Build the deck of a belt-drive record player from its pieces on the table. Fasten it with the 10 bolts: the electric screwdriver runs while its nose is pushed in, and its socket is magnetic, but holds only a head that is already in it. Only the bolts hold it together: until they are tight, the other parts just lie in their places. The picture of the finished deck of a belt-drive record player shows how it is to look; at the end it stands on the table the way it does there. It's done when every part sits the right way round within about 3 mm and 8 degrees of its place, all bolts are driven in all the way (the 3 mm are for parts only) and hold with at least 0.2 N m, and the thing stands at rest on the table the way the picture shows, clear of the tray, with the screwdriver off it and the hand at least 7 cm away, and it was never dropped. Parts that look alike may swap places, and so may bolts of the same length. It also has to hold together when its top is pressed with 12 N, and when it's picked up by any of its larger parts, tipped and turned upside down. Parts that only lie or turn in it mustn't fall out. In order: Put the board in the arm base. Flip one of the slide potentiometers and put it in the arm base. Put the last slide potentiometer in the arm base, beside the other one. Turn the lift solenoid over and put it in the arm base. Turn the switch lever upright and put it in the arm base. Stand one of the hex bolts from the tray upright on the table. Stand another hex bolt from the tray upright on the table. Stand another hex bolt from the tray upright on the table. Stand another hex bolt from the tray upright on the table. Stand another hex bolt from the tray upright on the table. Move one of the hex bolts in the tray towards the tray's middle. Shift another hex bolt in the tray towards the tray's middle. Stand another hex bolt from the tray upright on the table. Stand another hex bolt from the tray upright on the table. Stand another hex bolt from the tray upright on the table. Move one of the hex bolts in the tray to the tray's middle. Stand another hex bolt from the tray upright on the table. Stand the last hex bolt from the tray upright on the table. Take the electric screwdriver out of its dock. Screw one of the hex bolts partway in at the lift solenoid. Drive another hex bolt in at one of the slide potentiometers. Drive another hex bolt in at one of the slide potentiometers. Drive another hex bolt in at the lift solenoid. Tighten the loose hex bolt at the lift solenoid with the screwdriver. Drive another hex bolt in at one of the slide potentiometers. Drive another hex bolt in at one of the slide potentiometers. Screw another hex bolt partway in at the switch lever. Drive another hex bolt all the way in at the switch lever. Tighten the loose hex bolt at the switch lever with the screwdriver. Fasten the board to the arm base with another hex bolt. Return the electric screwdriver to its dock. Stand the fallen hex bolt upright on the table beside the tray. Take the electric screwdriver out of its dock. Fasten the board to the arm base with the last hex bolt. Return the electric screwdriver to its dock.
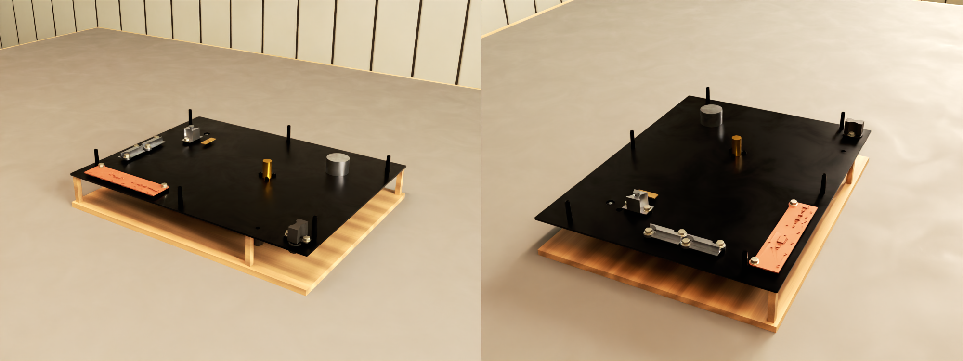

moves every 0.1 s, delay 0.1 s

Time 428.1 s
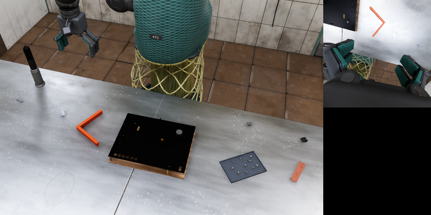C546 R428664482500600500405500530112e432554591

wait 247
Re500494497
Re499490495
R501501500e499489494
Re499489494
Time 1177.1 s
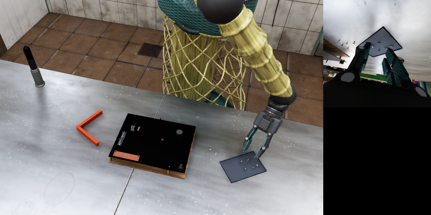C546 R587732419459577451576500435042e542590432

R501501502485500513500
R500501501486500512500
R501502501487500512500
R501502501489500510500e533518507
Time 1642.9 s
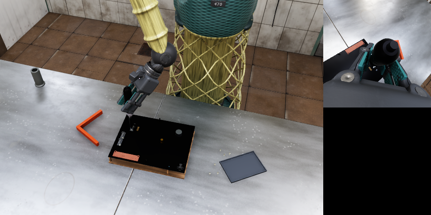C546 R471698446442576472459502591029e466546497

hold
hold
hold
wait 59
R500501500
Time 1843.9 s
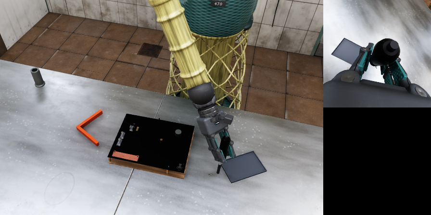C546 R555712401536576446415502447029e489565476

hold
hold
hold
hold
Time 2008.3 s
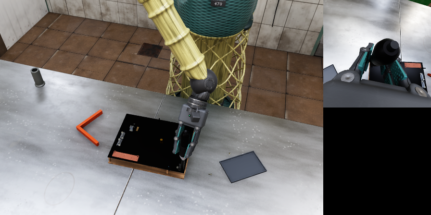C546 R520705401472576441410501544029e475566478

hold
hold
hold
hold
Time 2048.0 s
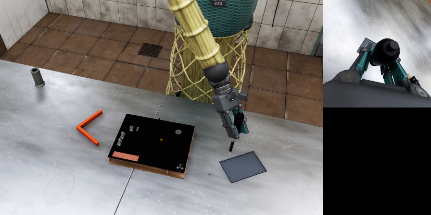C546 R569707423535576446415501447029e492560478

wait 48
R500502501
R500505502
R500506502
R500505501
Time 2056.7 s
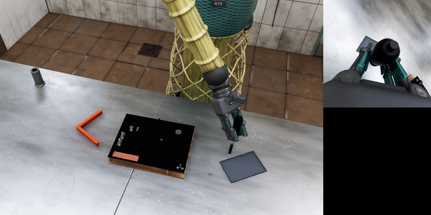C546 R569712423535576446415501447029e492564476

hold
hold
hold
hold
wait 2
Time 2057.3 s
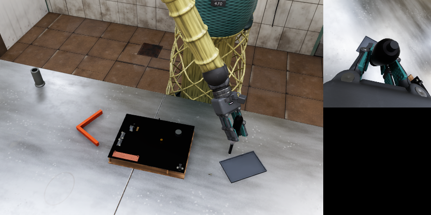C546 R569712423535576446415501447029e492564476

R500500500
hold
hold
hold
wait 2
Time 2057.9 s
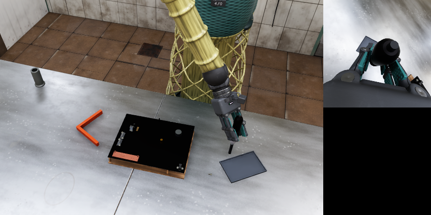C546 R569712423535576446415501447029e492564476

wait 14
R500500500500499500500
R500500500500496500500
R500500500500494500500
R500500500500493500500
R501500501500492500500
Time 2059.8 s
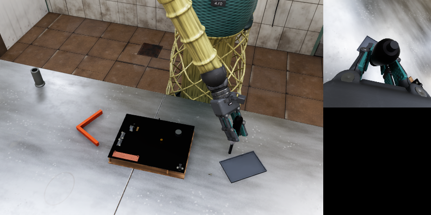C546 R569712423539576448419502442029e489565476

R501500501500491500500
R501500501500490500500
R500500501500490500500
R500500501500491500500
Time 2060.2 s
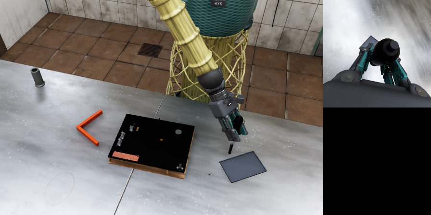C546 R569712423545576454428501431029e484567476

R501500501500491500500
R501500501500491500500
R501500500500491500500
R501500500500490499500
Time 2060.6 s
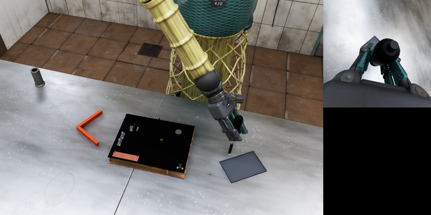C546 R570712424551577460437501422029e478569476

R501500500500490499500
R500500500500491500500
R500500500500492500500
R500500500500494500500
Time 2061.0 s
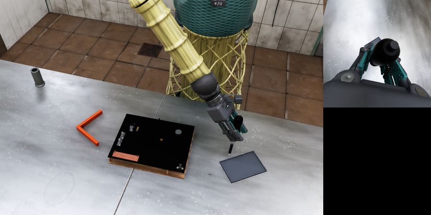C546 R570712424556576469449502414029e471573476

R500500500499495500500
R500500500499496500500
hold
hold
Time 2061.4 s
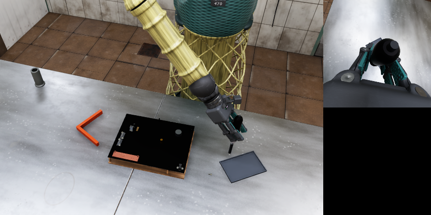C546 R570712424559576472455502411029e467576477

hold
hold
hold
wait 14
R500500499500501500500
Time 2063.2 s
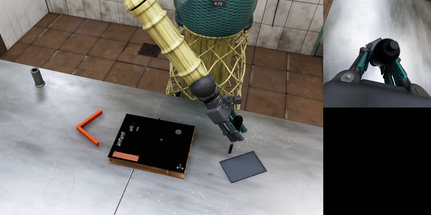C546 R570712424558576472455502411029e467576477

R500500499500503500500
R500500500500505500500
R500500500499507501500
R501500500499508501500
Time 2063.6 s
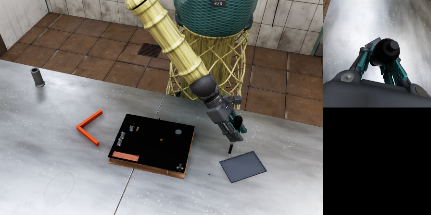C546 R569712423557576469450502413029e468575476

R501501500500509500500
R500501500500509500500
R500500500500509500500
R500500500500510500500
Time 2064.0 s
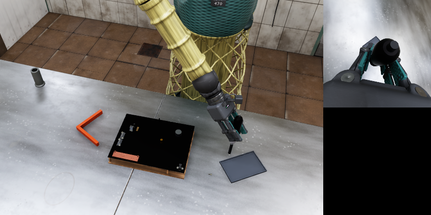C546 R569712423552576462439502421029e475571476

R500500500500510500500e512496499
R500500500500509500500
R500500500500509500500
R500500500500509500500
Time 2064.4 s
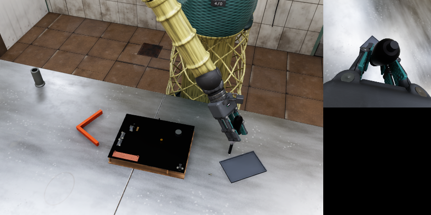C546 R569712423546576455429502430029e480568476

R501500500500510500500
R501500500500509500500
R500500500500508500500
R499500500500507500500
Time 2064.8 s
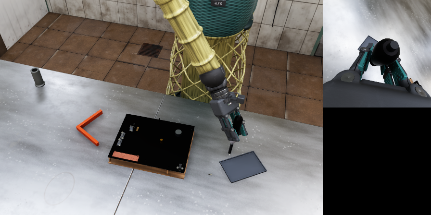C546 R569712423540576449420502440029e487566476

R500500500500506500500
R500500500500504500500
hold
hold
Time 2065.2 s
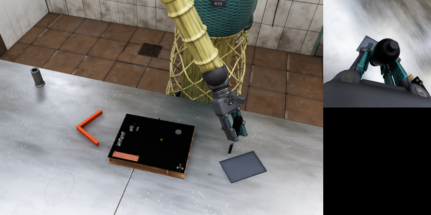C546 R569712423536577446416502446029e491564476

hold
hold
hold
hold
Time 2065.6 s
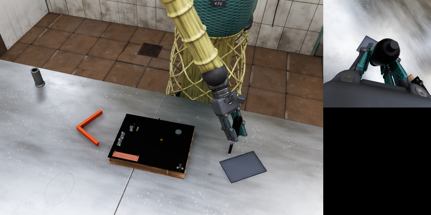C546 R569712423536577447416502446029e490564476

hold
hold
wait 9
R501500500
R501500500500501500500
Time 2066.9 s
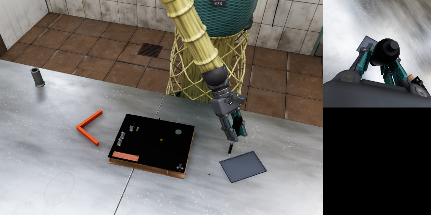C546 R569712423536577447416502446029e490564476

R501500499499503500500
R500499499499505500500
R500500499499506500500
R500500500500507500500
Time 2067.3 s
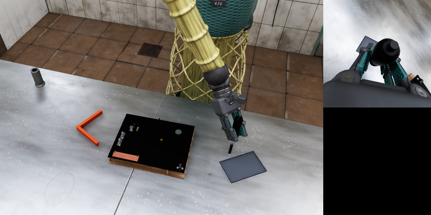C546 R569712423534576445414502450029e493564476

R500500500500509500500
R500500500500510500500
R500500500500509500500
R500500500500509500500
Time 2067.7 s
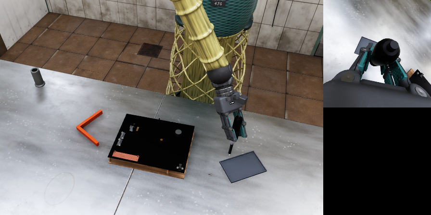C546 R569712423527576441408502461029e498562475

R500500500500509500500
R500500500499510500500
R500500500499510500500
R500500500500509500500
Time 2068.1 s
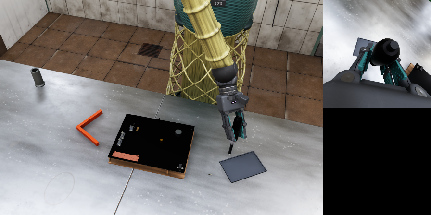C546 R568712423518576438403502474029e505561476

R500500500500509500500
R499499500500509500500
R500499500500508500500
R501499500500508500500
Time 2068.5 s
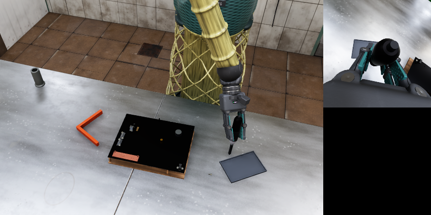C546 R568712423510576436401502487029e511560476

R501499500500507500500
R500499501500505501500
hold
R500499501500501500500
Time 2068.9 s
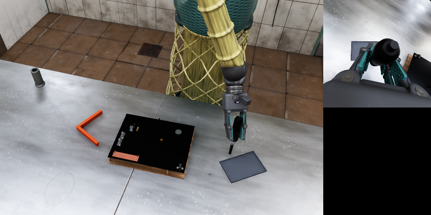C546 R568712422503576436400502497029e516560476

hold
hold
hold
hold
hold
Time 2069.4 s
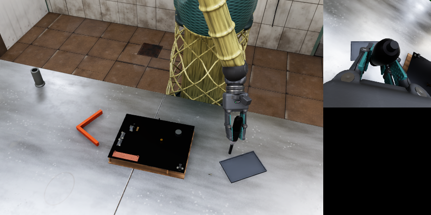C546 R568712423503576436400502498029e517560476

R500499500
hold
hold
hold
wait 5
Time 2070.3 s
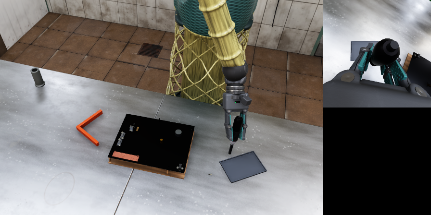C546 R568712423503576436400502498029e517560476

hold
hold
hold
R501500501
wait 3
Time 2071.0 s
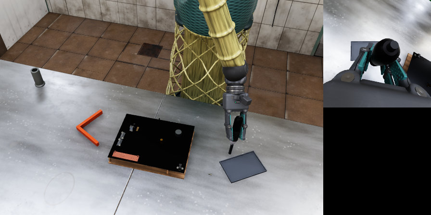C546 R568712423502576436400502498029e517560476

hold
hold
hold
hold
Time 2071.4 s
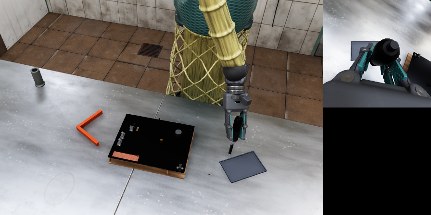C546 R568712423503576436400502498029e517560476

hold
hold
hold
hold
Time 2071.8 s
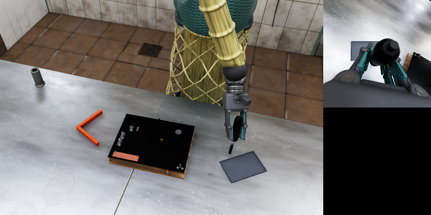C546 R568712423503576436400502498029e517560476

hold
hold
hold
hold
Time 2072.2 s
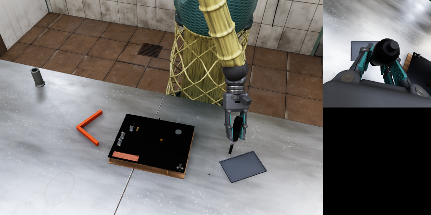C546 R568712423503576436400502498029e517560476

hold
hold
hold
hold
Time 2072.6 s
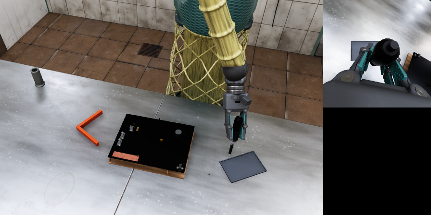C546 R568712423503576436400502498029e517560476

hold
hold
hold
hold
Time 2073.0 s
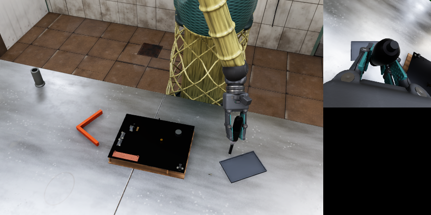C546 R568712423503576436400502498029e517560476

R500497500
R500493500
R500489500
R499486501
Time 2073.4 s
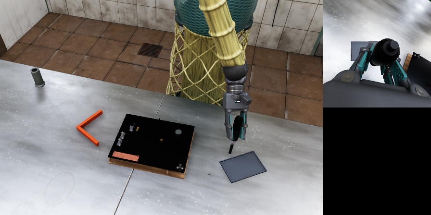C546 R568711423503577436400502498029e517559477

R495483500500501500500e493487508
R489481499500502500500
R477480497500503500500
R466479496500505500500
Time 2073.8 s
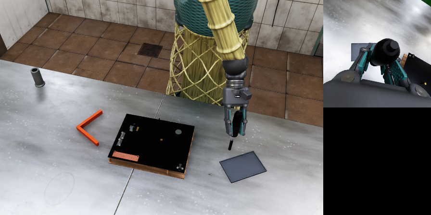C546 R566705423502577436400502499029e514553480

R458480496500507500500
R454481496500507500500
R453485495500507500500
R452488495500508500500e472490511
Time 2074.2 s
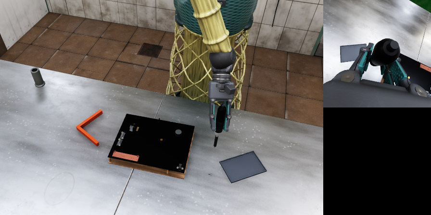C546 R549697421497577436400502508029e504545486

R451490495500508501500
R450491496500508501500
R450492496500508500500
R451494495500507500500e470497510
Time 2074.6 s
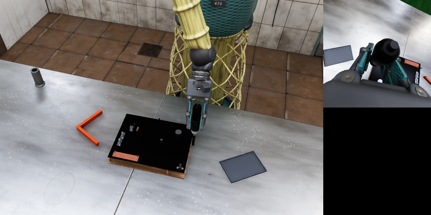C546 R528692419489577437402502519029e493541491

R450495495500507500500
R450497496500508500500
R451498496499508501500
R453501497499508501500
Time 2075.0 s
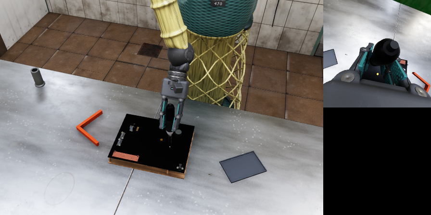C546 R506691417483577438404502530029e480540496

R455504496500508500500
R458507496500507500500e480508502
R468509496500505501500
R478510497500504501500
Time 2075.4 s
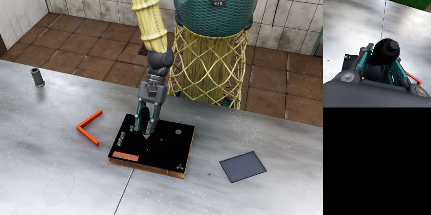C546 R486693415476576440408502540029e471542497

R487510498
R493509500500501500500
R497505500
hold
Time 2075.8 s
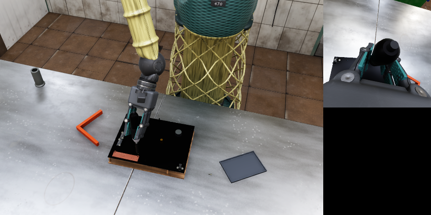C546 R479697414473576441410502543029e467546495

hold
hold
R501499501
hold
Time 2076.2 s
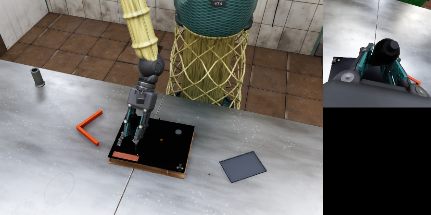C546 R479698414473576441410502543029e467546495

hold
hold
hold
hold
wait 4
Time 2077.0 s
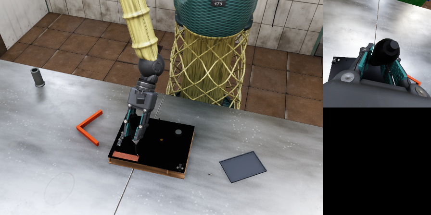C546 R479698414473576441410502543029e467546495

hold
hold
hold
hold
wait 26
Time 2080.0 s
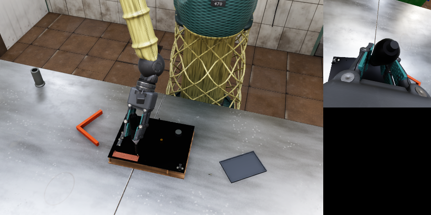C546 R479698414473576441410502543029e467546495

hold
hold
hold
hold
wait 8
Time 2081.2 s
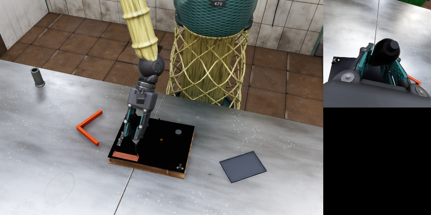C546 R479698414473576441410502543029e467546495

hold
hold
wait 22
R501501500
R501503501
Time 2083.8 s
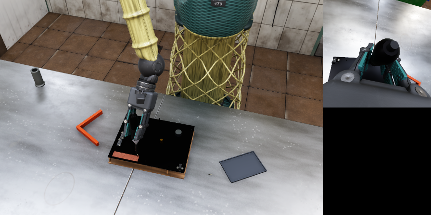C546 R479698414473576441410502543029e467546495

R501504501
R501503501
R501502501
R500502501
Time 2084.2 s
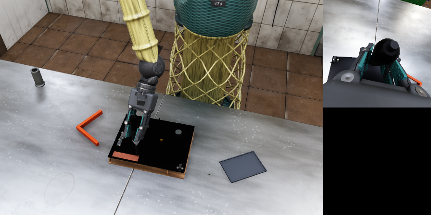C546 R479700414473576441410502543029e467548494

R500502500
R500501500
R501501501
R501501501
